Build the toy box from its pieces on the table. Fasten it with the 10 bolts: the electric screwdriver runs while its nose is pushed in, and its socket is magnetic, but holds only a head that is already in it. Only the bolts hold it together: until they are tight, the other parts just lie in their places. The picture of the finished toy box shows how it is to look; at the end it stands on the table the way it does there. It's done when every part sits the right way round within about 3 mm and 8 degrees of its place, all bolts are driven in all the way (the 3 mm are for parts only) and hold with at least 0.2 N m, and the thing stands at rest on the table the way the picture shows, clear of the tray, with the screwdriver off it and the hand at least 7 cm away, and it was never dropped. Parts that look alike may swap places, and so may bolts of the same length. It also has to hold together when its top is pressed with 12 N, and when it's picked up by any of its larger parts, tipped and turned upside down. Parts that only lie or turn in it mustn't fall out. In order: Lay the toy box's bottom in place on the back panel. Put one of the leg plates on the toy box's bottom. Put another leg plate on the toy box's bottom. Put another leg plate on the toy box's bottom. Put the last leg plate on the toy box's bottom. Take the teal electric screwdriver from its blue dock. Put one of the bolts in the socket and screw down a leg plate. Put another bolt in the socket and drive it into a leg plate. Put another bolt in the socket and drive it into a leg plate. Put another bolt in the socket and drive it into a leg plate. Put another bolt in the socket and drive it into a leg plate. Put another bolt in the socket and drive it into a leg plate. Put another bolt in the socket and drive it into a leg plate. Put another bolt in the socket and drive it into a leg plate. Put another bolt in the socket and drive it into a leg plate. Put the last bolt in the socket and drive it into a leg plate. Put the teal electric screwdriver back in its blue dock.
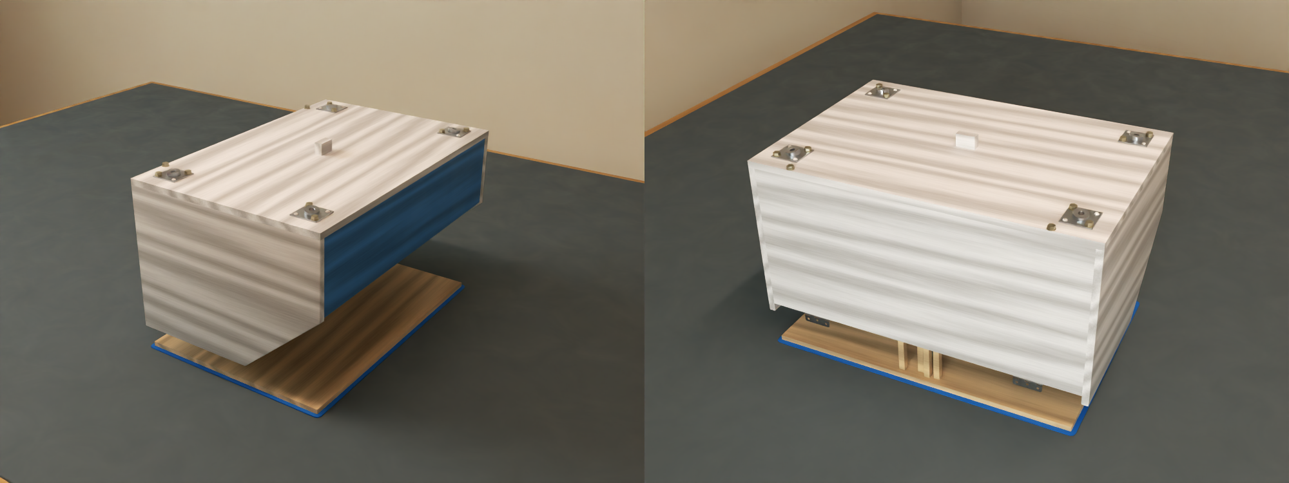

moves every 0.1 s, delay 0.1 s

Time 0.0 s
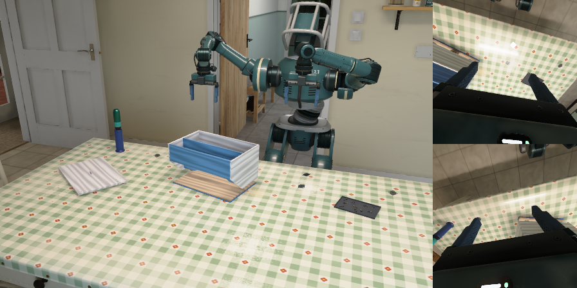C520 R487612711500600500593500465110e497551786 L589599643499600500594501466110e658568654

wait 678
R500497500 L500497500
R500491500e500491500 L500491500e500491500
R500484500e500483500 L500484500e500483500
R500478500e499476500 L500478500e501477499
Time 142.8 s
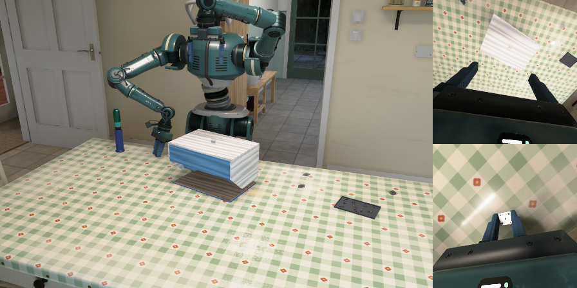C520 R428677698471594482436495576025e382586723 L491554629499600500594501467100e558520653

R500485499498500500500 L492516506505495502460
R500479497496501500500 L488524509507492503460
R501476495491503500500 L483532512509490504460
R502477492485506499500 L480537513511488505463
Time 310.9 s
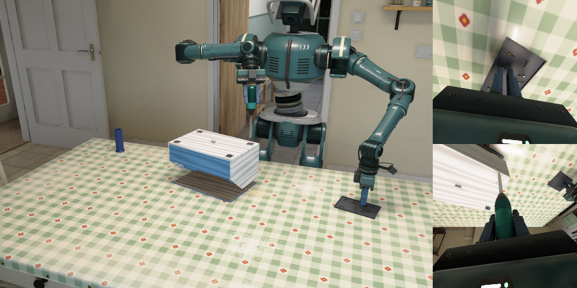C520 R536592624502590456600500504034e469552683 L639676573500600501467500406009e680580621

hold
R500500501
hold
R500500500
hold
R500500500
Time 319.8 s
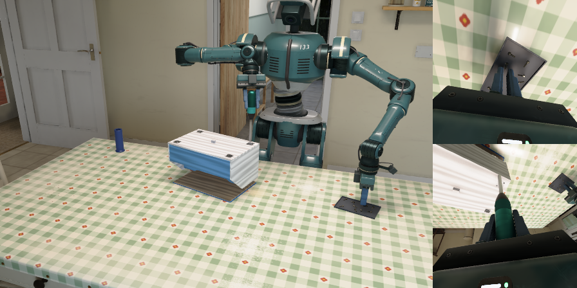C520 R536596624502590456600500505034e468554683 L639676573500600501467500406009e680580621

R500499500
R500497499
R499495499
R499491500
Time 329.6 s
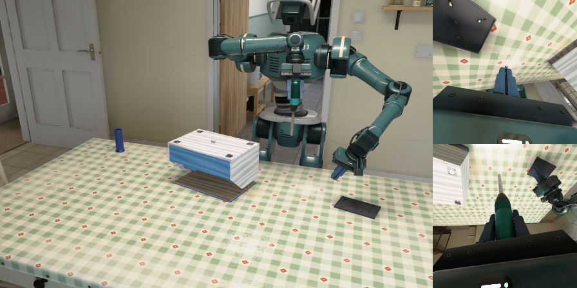C520 R575584607497590456600500493034e505543653 L609655590467582547417451527002e674583618

L475488515497533531500
L475487516496531533500
L475486516496530534500
L475485514495528535500
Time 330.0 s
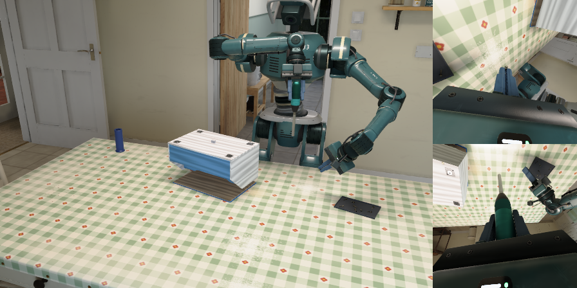C520 R575584607497590456600499493034e505543653 L598649597457566561469425559002e668589618

R500500500 L475485514493526537500
L476485515492523538500
L476485514492521539500
L476486514492519540500
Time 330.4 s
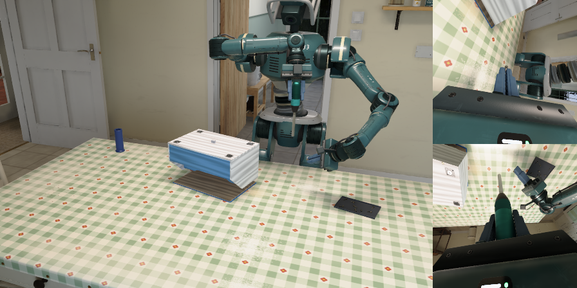C520 R575584607497590456600500493034e505543653 L587641603449547572533433567002e662595619

L477486513491517540500
L479485512491514537500
L481484511491511534500e487508502
L484483509493507528500
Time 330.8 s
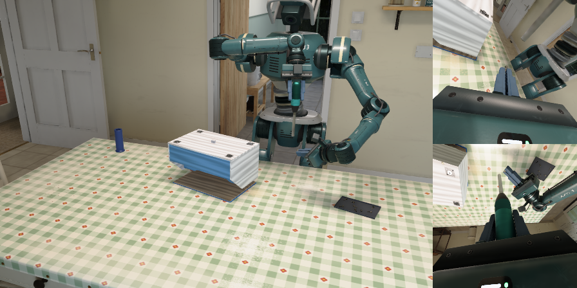C520 R575584607497590456600500493034e505543653 L579635608444527579574473561002e655600620

L488482507495505522500
L492485505496503516500
L495490503498502510500
L497495502499501505500
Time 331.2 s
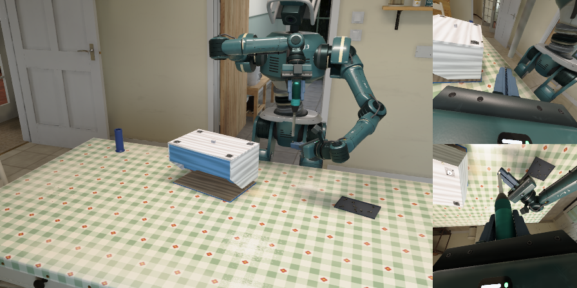C520 R575584607497590456600500493034e505543653 L575628611443518580581497558002e654601621

hold
hold
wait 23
L500499500
L501497500
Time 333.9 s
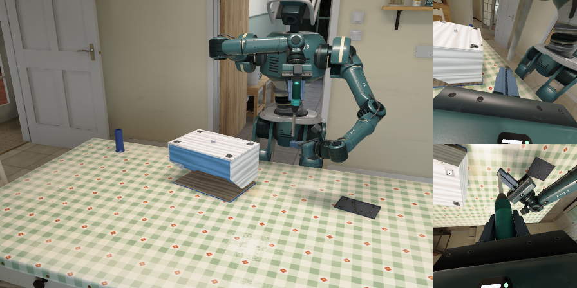C520 R575584607497590456600500493034e505543653 L575628611443517580581498558002e654601621

L501495500
L501494500
L500494501
L500494500
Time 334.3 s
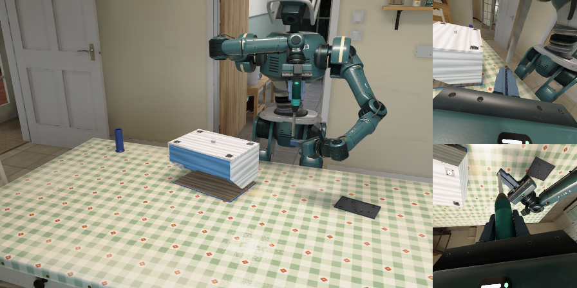C520 R575584607497590456600500493034e505543653 L575626611443517580581498558002e655601621

L500494500
L500496499
L500498499
hold
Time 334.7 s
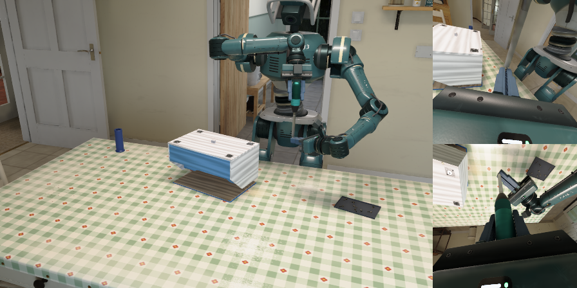C520 R575584607497590456600500493034e505543653 L575624611443517580581498558002e655600621

L501499501
hold
L500499500
hold
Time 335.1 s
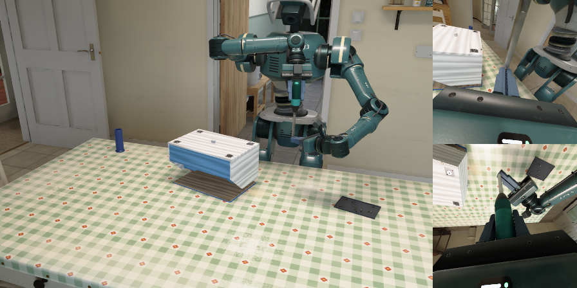C520 R575584607498590456600499493034e505543653 L575624611443517580581498558002e656600621

L500498500
L500499500
L500500500
hold
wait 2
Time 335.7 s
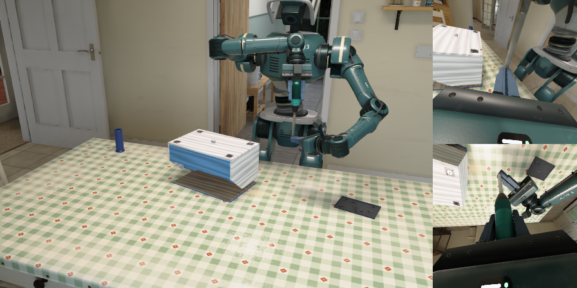C520 R575584607497590456600499493034e505543653 L575624611443517580581498558002e656600621

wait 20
L500500500500500500514
L500500500500500500508
hold
hold
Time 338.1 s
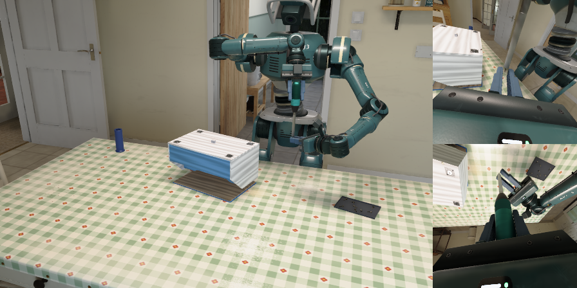C520 R575584607497590456600500493034e505543653 L575624611443517580581498558010e656600621

hold
L502499498
L504499494500500499500
R500497501 L509499489501499496500
R498496502 L513502486502498491500
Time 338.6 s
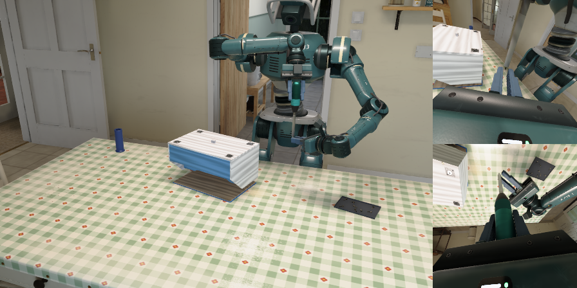C520 R575584607497590456600500493034e505543653 L577623608443518580581496558010e656599620

R494494505500502500500 L517506484504496482500
R489494508500504500500 L519509483506494473500
R482494513501506499500 L522513482508490465500
R474495517502509499500 L524517482508487461500
